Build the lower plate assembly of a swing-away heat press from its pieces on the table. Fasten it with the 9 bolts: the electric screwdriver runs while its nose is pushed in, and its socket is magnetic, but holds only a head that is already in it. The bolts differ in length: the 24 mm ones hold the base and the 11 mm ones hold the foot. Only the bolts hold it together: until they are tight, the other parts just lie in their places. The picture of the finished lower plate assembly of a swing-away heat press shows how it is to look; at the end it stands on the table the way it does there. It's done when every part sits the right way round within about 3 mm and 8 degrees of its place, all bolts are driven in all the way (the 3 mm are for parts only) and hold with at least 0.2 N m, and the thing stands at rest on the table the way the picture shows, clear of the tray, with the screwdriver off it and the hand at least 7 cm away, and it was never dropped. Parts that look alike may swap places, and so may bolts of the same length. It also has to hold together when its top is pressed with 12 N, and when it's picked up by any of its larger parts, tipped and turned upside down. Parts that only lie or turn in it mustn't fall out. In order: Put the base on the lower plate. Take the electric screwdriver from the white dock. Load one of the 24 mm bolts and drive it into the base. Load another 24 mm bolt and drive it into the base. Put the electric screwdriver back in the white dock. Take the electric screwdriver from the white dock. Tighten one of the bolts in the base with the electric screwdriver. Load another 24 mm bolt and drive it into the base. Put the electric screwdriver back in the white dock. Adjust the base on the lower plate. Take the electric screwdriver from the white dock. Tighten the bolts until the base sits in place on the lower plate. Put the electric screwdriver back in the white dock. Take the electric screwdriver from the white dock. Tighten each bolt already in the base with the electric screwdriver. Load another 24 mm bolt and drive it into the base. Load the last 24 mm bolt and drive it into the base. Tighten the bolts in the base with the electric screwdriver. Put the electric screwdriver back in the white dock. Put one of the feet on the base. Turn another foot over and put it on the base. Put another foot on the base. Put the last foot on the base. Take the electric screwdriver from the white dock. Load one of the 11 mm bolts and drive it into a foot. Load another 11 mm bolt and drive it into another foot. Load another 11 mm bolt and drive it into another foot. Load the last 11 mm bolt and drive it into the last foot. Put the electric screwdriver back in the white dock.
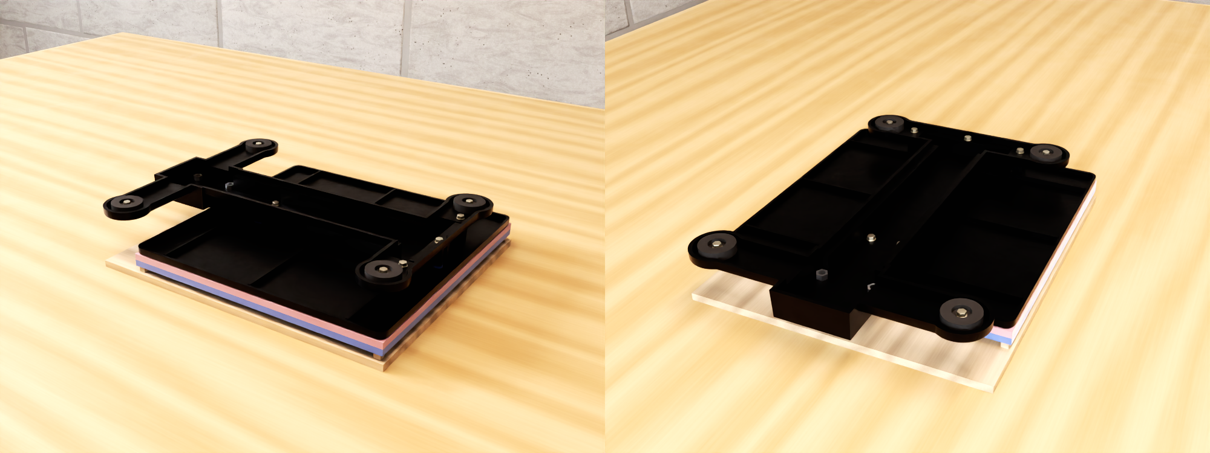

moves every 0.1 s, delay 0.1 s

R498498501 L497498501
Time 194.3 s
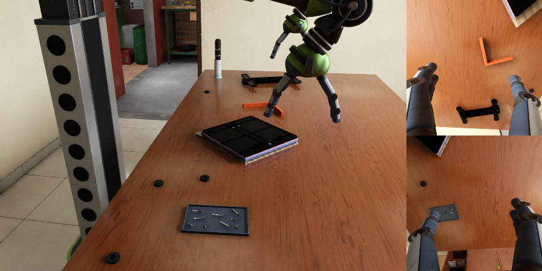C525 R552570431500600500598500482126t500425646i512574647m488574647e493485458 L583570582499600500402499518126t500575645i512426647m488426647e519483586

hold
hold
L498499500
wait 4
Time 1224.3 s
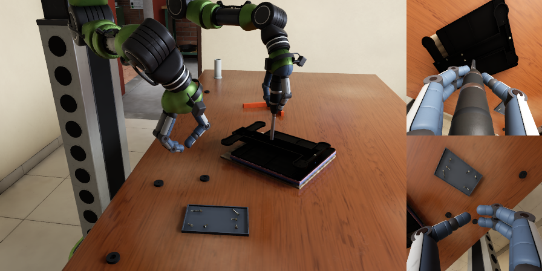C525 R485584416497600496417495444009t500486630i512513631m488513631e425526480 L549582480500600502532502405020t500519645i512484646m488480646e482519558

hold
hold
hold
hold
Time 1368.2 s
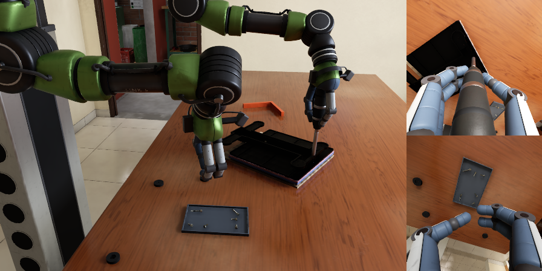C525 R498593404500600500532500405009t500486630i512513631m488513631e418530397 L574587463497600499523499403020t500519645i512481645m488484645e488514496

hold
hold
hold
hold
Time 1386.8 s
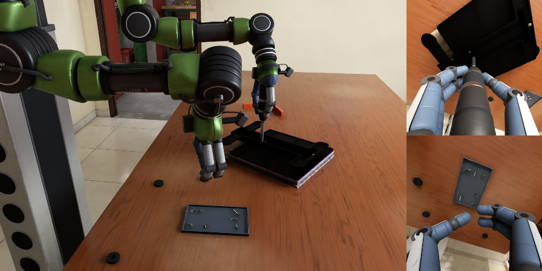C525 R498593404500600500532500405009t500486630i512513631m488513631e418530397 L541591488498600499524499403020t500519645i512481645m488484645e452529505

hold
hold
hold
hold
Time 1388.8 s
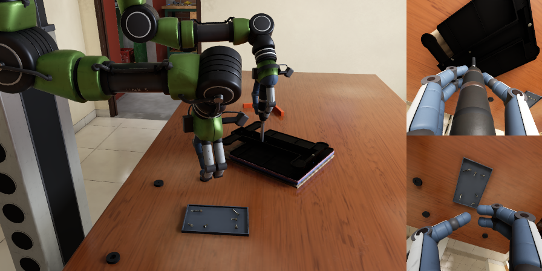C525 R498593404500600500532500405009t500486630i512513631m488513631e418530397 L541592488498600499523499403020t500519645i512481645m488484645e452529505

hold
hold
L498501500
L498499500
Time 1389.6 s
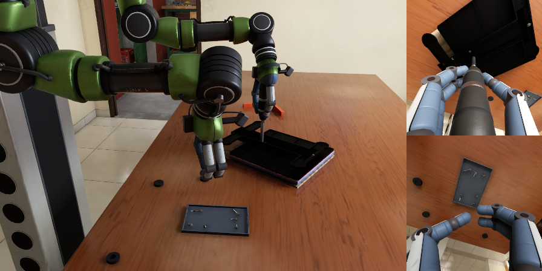C525 R498593404500600500532500405009t500486630i512513631m488513631e418530397 L541590488497600499523500403020t500519645i512481646m488484645e452529505

L507470504
L513474505
L516482506500500501500
L516489506
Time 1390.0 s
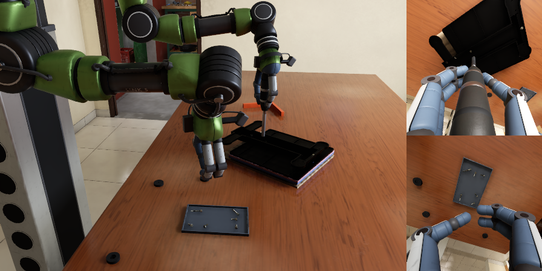C525 R498592404500600500532500405009t500486630i512513631m488513631e418530397 L543582490498600499524499403020t500519645i512481646m488484645e455528506

hold
L505497502
hold
hold
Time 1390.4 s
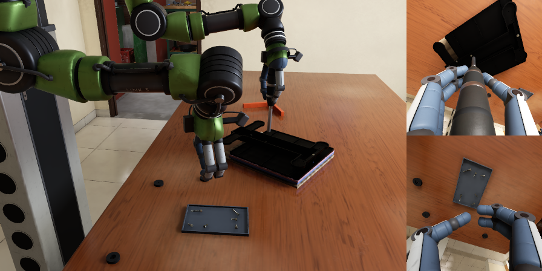C525 R498593404500600500532500405009t500486630i512513631m488513631e418530397 L547581491496600499524500403020t500519645i512481646m488484645e458528506

hold
hold
hold
hold
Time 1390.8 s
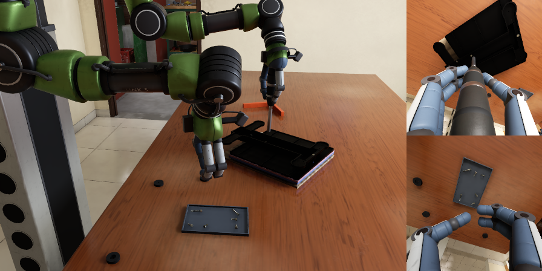C525 R498593404500600500532500405009t500486630i512513631m488513631e418530397 L547580491496600499524500403020t500519645i512481646m488484645e458528506

hold
L499498500
hold
hold
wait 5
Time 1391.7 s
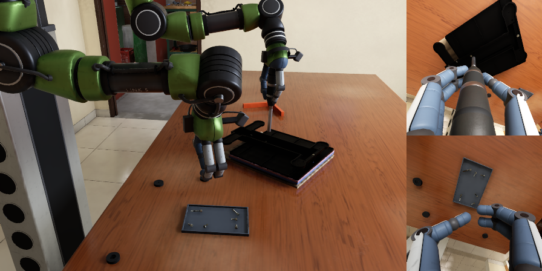C525 R498593404500600500532500405009t500486630i512513631m488513631e418530397 L547580491497600499524500403020t500519645i512481646m488484645e458528506

hold
hold
hold
hold
hold
hold
hold
hold
hold
hold
hold
hold
hold
hold
hold
hold
hold
hold
hold
hold
hold
hold
hold
hold
Lm500523489
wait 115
L499499500
L497501501
L495505503
L494509505
L494512505
L495513504
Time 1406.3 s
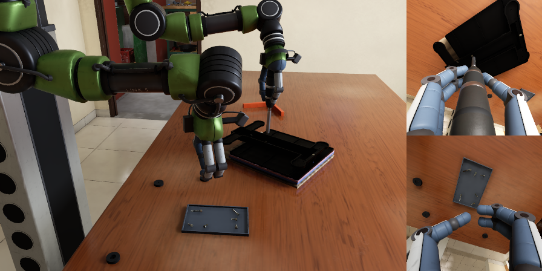C525 R498593404500600500532500405009t500486630i512513631m488513631e418530397 L546583492496600499523500403020t500519645i512481646m488484645e458528506

L496512502
L498510501
L499507501
L499504500
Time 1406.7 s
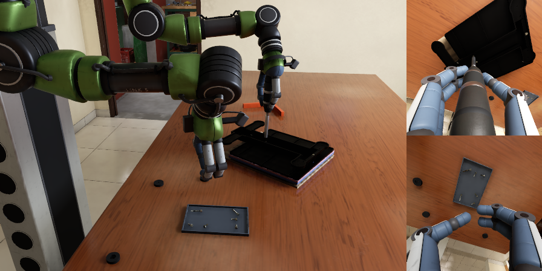C525 R498593404500600500532500405009t500486630i512513631m488513631e418530397 L545587493496600499523500403020t500519645i512481646m488484645e457528506

hold
hold
L499499500
hold
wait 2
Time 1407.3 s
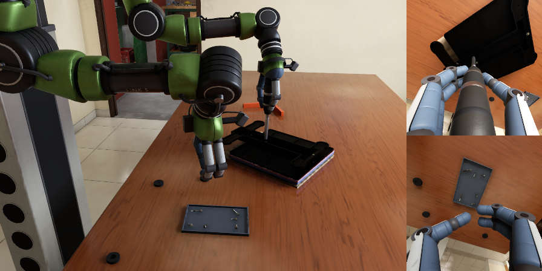C525 R498593404500600500532500405009t500486630i512513631m488513631e418530397 L545588493497600499523500403020t500519645i512481646m488484645e457528506

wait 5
L499500500
L499502500
L499504500
L499505500
L499505500
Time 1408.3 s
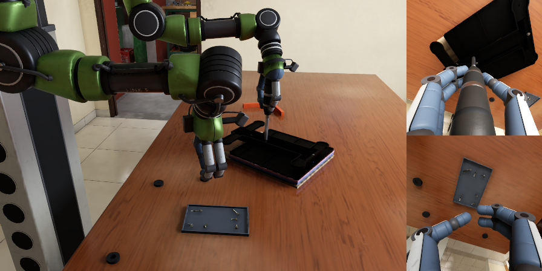C525 R498593404500600500532500405009t500486630i512513631m488513631e418530397 L545589493496600499523500403020t500519645i512481646m488484645e457528506

L499505500
L499505500
L498506500
L498504500
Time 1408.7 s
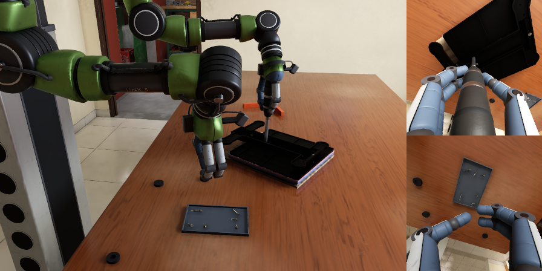C525 R498593404500600500532500405009t500486630i512513631m488513631e418530397 L545590493497600499523500403020t500519645i512481645m488484645e457528506

hold
hold
L498503499
hold
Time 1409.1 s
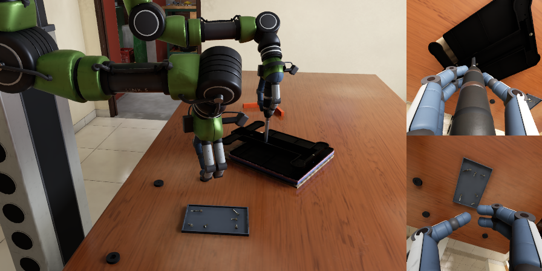C525 R498593404500600500532500405009t500486630i512513631m488513631e418530397 L545591493497600499523500403020t500519645i512481645m488484645e457528506

hold
L497503500
hold
L498503500
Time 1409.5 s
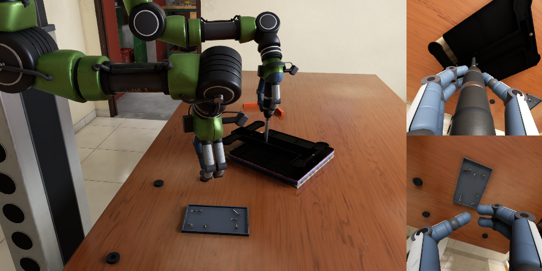C525 R498593404500600500533500405009t500486630i512513631m488513631e418530397 L545591493497600499523500403020t500519645i512481645m488484645e457528506

hold
hold
hold
hold
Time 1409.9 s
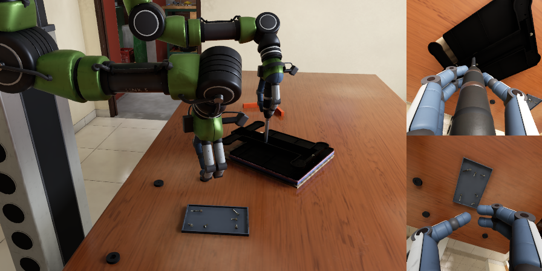C525 R498593404500600500532500405009t500486630i512513631m488513631e418530397 L545591493497600499524500403020t500519645i512481645m488484645e457528506

hold
hold
hold
hold
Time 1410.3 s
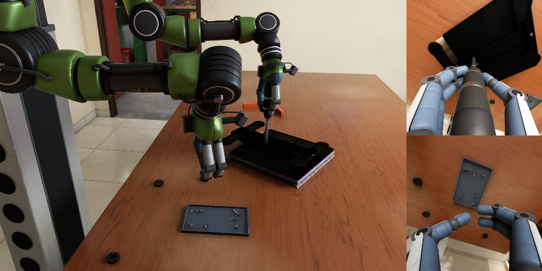C525 R498593404500600500532500405009t500486630i512513631m488513631e418530397 L545591493497600499524500403020t500519645i512481646m488484645e457528506

hold
hold
hold
hold
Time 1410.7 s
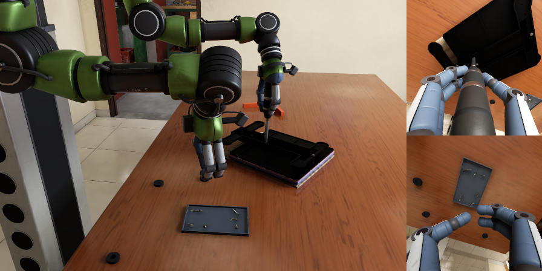C525 R498593404500600500532500405009t500486630i512513631m488513631e418530397 L545591493497600499524500403020t500519645i512481646m488484645e457528506

L498500500
L498497499
L498491499
L499484499
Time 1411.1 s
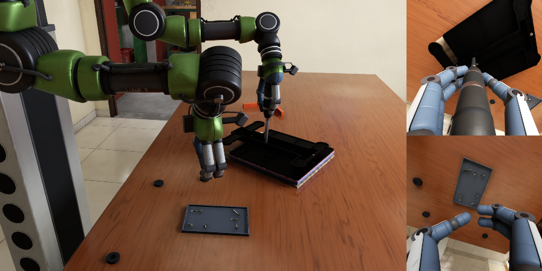C525 R498593404500600500532500405009t500486630i512513631m488513631e418530397 L545591493497600499523500403020t500519645i512481646m488484645e457528506

L500475498
L505469493
L513472485
L523477475
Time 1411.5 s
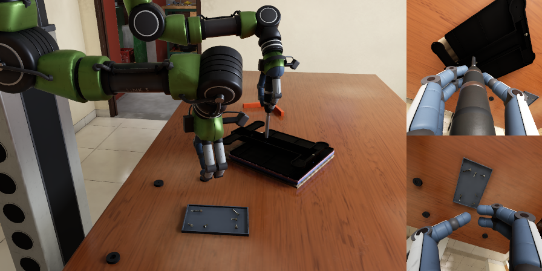C525 R498593404500600500532500405009t500486630i512513631m488513631e418530397 L546584492497600499524500403020t500519645i512481646m488484645e458528506

L531485466
L537489460
L539492457500500499500
L539492457
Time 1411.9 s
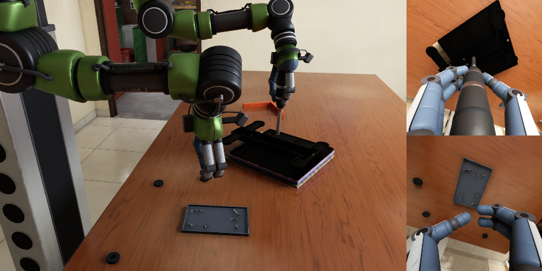C525 R498593404500600500532500405009t500486630i512513631m488513631e418530397 L556580482496600499523500403020t500519645i512481646m488484645e469524503

L538492457
L534492461
L527493469
L519495478
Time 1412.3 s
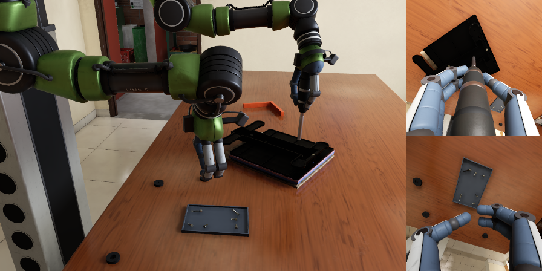C525 R498593404500600500533500405009t500486630i512513631m488513631e418530397 L568578469497600499523500403020t500519645i512481646m488484645e481519499

hold
hold
hold
hold
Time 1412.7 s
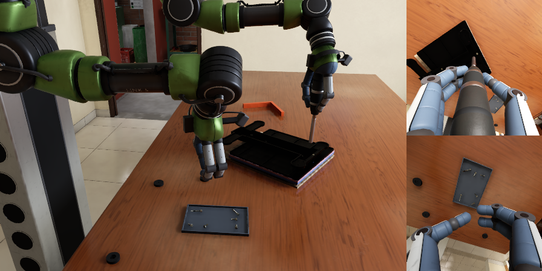C525 R498593404500600500533500405009t500486630i512513631m488513631e418530397 L572578465497600499523500403020t500519645i512481646m488484645e484517497

hold
L499498500
hold
hold
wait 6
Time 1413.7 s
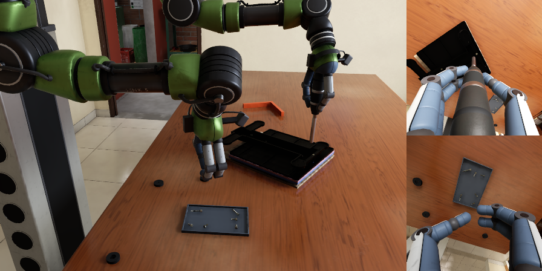C525 R498593404500600500532500405009t500486630i512513631m488513631e418530397 L572577465497600499524500403020t500519645i512481646m488484645e484517497

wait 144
L500500499
L501503498
L502507496
L503510495
L503512495
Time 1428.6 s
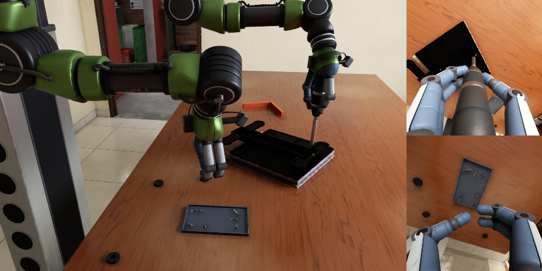C525 R498593404500600500532500405009t500486630i512513631m488513631e418530397 L573580464497600499524500403020t500519645i512481646m488484645e485516497

L503512496
L501510497
L500507498
L499504499
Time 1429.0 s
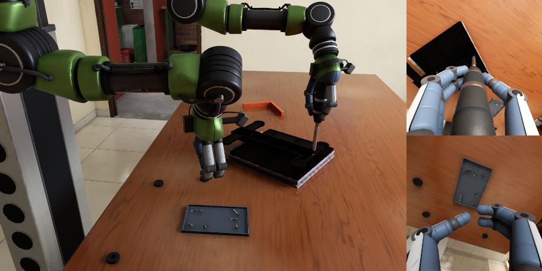C525 R498593404500600500532500405009t500486630i512513631m488513631e418530397 L574584463497600499524500403020t500519645i512481646m488484645e487515496

hold
hold
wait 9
L499501500
L499503500
